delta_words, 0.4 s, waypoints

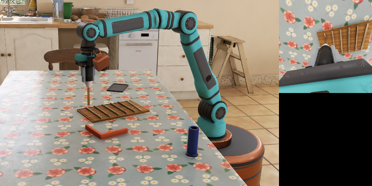R -228 469 1697, 1 100 0, 83 0 56, 36. Base. Camera 1395, 1 30 95, 100 -3 0

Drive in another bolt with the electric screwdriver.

R left 1 down 4 away 4 tipaway 0 close 10 B500500500
